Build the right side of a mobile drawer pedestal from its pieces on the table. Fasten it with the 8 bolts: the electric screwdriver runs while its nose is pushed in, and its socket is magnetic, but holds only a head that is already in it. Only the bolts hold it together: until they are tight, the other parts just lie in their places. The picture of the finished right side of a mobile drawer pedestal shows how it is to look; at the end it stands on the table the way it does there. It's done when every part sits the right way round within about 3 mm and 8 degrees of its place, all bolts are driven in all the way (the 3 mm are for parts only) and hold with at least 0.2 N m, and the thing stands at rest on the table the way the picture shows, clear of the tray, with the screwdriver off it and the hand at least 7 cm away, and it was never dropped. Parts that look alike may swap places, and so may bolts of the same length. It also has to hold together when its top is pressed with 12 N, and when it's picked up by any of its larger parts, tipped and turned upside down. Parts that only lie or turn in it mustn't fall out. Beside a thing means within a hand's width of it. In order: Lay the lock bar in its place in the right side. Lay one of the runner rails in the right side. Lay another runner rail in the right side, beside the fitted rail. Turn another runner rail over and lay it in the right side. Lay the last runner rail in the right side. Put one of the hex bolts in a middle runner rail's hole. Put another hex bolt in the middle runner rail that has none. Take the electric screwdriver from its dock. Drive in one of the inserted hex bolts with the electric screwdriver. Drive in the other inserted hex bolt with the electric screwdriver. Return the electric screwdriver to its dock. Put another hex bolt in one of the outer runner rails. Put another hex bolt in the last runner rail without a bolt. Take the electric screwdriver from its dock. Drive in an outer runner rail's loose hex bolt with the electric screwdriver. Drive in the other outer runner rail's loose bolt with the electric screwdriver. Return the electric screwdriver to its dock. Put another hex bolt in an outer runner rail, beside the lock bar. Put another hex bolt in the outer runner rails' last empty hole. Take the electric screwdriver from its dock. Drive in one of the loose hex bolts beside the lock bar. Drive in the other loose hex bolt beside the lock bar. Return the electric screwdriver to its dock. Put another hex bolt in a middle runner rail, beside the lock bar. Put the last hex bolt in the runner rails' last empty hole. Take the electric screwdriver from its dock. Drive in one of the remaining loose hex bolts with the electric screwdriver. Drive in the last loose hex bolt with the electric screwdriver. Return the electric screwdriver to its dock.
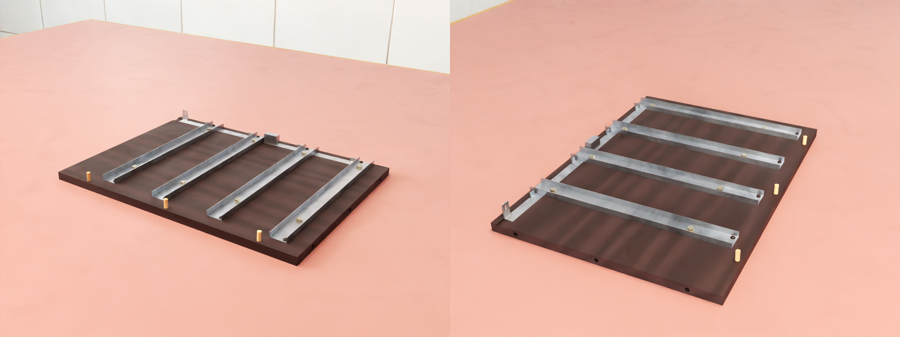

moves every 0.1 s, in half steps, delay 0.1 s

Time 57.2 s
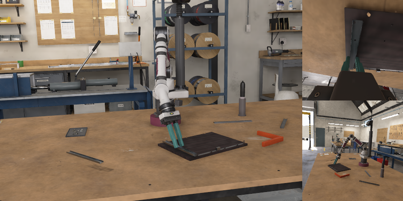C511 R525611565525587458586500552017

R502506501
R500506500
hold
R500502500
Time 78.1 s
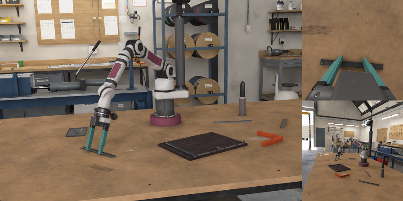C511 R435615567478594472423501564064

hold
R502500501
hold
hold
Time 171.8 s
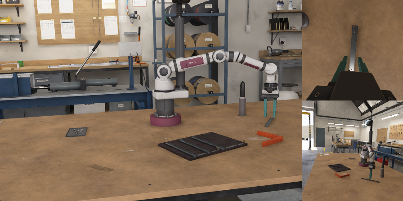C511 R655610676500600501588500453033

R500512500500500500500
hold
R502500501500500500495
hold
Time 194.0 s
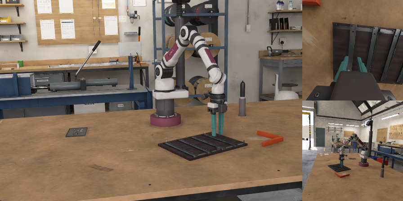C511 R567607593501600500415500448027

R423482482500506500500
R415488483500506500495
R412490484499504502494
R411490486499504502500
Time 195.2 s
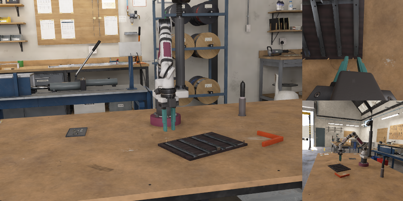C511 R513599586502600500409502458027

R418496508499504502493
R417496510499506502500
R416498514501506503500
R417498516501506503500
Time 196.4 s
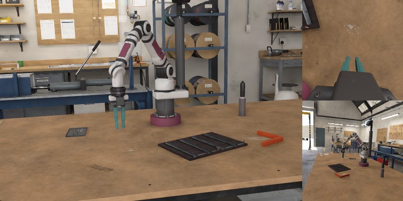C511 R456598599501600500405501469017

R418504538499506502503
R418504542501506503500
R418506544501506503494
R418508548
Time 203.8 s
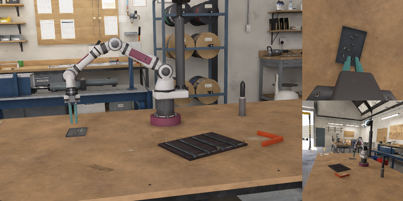C511 R393607657505599486404501474012

R497524507
R499514502
R500506500
hold
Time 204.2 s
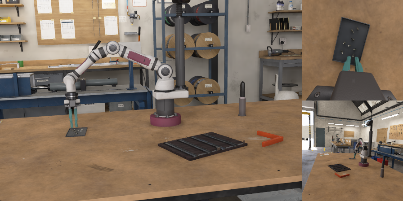C511 R392613660505598484404501473012

hold
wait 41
R500502500
R500506500500502500500
R500508500
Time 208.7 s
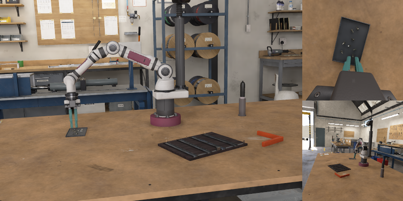C511 R392613660505599484404501473012

R500510500
R500508500
R501506498
R501504498
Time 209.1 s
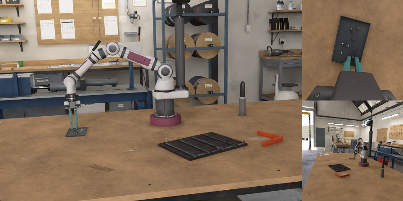C511 R392615660505599484404501474012

R500502500500500500488
hold
hold
R500502500
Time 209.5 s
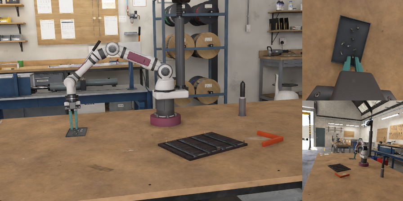C511 R392615660505599484404501474012

hold
hold
hold
hold
hold
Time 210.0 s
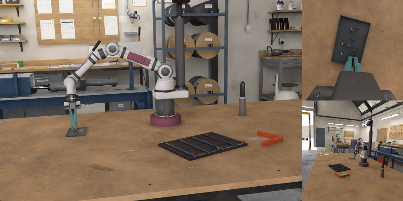C511 R392615660505599484404501474006

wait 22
R500494500
R500480500
R507468492501502498500
R517462478502504494500
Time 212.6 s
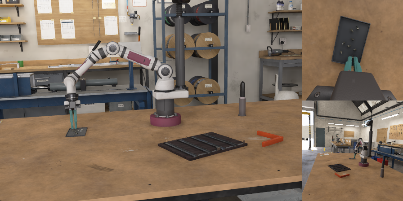C511 R392613660505599484404500474006

R532466459506508489500
R549476437509514486500
R562484425513518483500
R570488421513518481500
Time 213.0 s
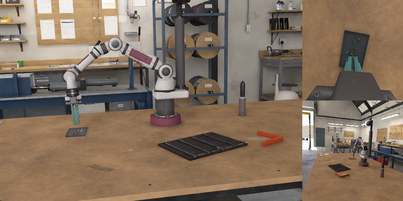C511 R399606651510599488402507480006

R571490424514518484500
R571492428514520484500
R574492434515520482500
R575492436515520482500
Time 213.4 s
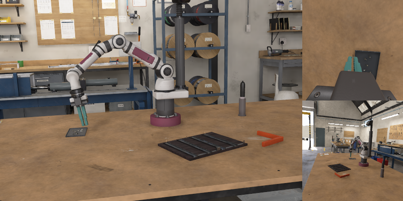C511 R414604635520598497402519496006

R574494440514518484500
R575494442516518485500
R576494445516518485500
R577496448516518485500
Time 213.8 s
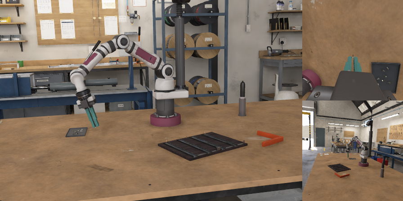C511 R431603622530595506405529513006

R578496452518518485500
R579496455520518486500
R578498456520518486500
R577498460520518486500
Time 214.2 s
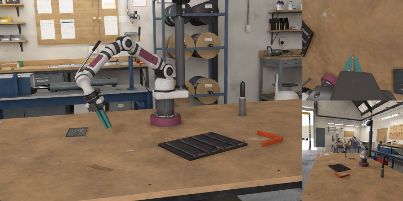C511 R448602612540590515411535530006

R578498463519518488500
R578500463519518488500
R579500465521518489500
R579502470521516489500
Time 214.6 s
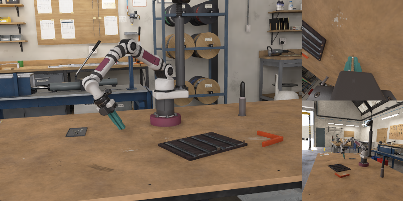C511 R465601604550584523419536546006

R579502470521516489500
R579502472521516489500
R578502474523514489500
R579504476523514489500
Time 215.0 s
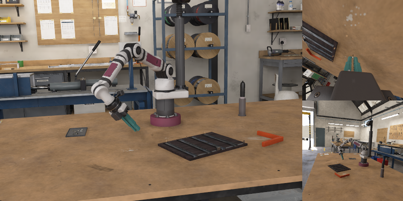C511 R482601598558576530427532561006

R581504477522514491500
R582504479524514492500
R582506481524514492500
R581508483524514492500
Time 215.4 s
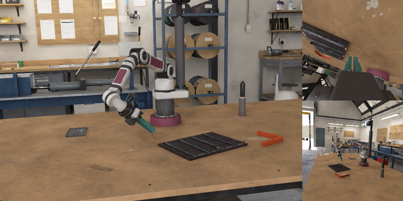C511 R503602594566564538436521574006

R583508484524514492500
R584508486524512492500
R581510489524510492500
R574512491524510494500
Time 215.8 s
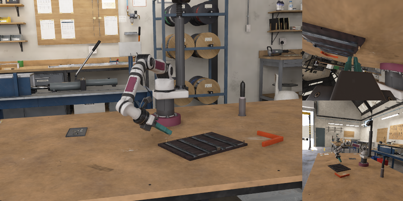C511 R519604592572555543443511581006

R558516494519508494500
R538520495510506495500
R520522497505504498500
R507518498
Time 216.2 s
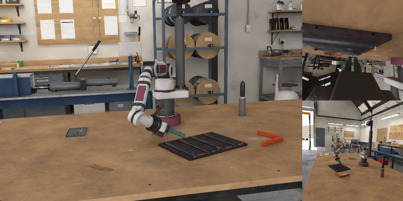C511 R532607591576545547447501585006

R500512500
hold
hold
R500500500
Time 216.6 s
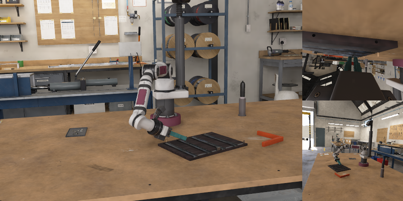C511 R532609591576545546448501585006

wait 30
R500500500501500498500
R500502500501500496500
R500504500
R500504500
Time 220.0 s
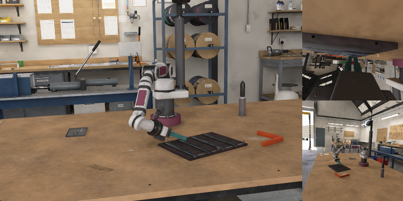C511 R532610591577544547448501585006

R500504500
R500504500
R500504500
R500504500
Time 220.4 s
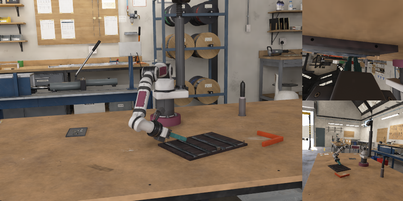C511 R532611591577544547448501585006

hold
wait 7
R500502500
R500504500
R500504500
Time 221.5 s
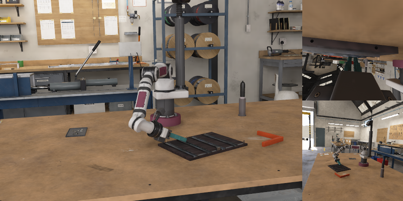C511 R532611591577544547448501585006

R500504500
hold
hold
hold
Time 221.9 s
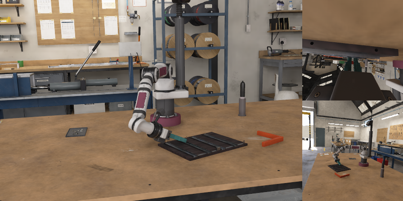C511 R532612591577544546448501585006

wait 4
R500500500
R500500500500500500514
R500500500500500500505
hold
hold
hold
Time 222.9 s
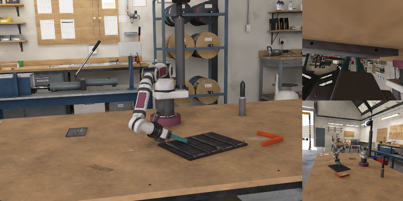C511 R532612591577544547448501585011

hold
hold
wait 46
R500492500
R500478500
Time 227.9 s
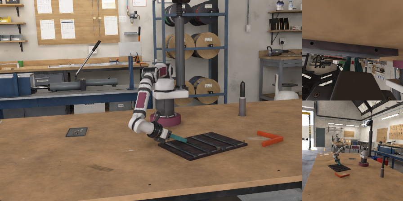C511 R532612591577544547448501585011

R491466501501500503500
R476460502502502507500
R456466505503504516500
R433480507506506524500
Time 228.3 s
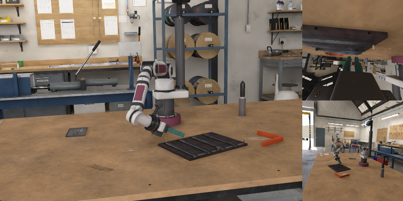C511 R528604591576547545449498586011

R419488511507508528500
R414492513506510530500
R413494515506510530500
R413494515506510530500
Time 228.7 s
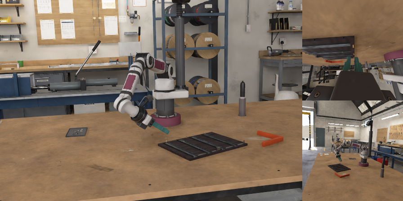C511 R508601593567562542459484590011

R415496517505510532500
R416498520503510531500
R415498522503512531500
R415498522503514531500
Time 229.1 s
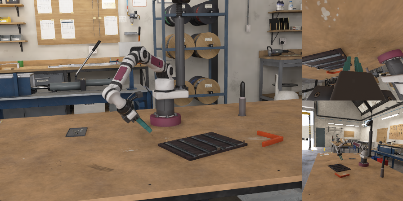C511 R492600596557573538470475592011

R414500524502514530500
R416502524502514530500
R416502526502514530500
R414504530500514528500
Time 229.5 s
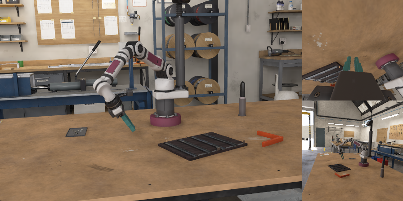C511 R473600601544584533488469594011

R413504532500516530500
R415504533500518530500
R415506534498516529500
R413508538496516528500
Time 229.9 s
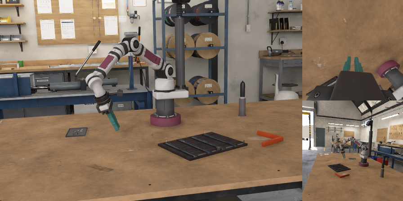C511 R455601608529592527506470595011

R414508541496518528500
R413508545496518528500
R412508546496518528500
R414510549494518528500
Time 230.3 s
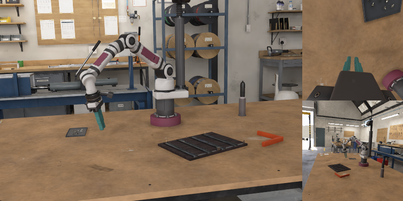C511 R433603618512597520527477594011

R414512553492518527500
R413512557492520527500
R414512560492520527500
R415514562490518526500
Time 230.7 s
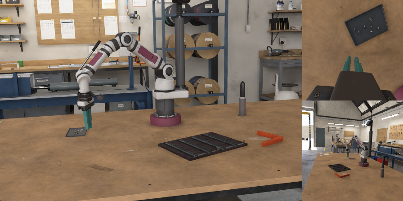C511 R417605629498599514542488590011

R428518556492516522500
R448524543494512517500
R469526525497506509500
R488526510
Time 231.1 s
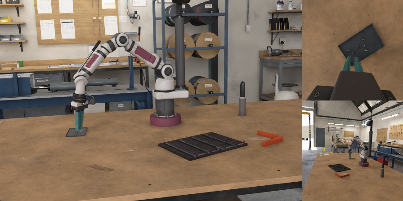C511 R403610640486599508552500585011

R497518503501500503500
hold
hold
hold
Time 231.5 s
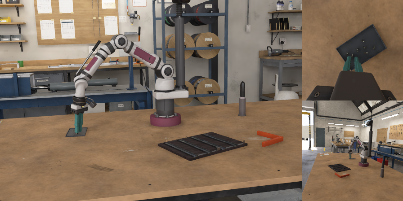C511 R402613640485598509552500585011

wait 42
R500502500
R501506498500498500500
R501508498
R500510500
